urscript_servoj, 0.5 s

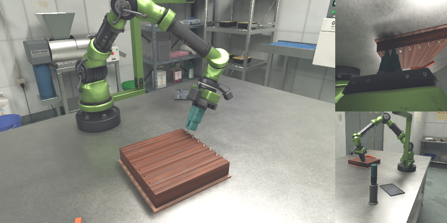R joints -8 40 37 97 -70 92 133, 360 162 77, -3 -46 -89, 99 -13 4, 6. Camera 847 -312 432, -72 56 -41, 62 78 -2
servoj([-0.1478, 0.7041, 0.6499, 1.6895, -1.2263, 1.6135, 2.3249])
rq_move(239)

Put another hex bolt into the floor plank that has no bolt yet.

servoj([-0.1504, 0.7113, 0.6471, 1.6923, -1.2266, 1.6035, 2.3345])
rq_move(255)
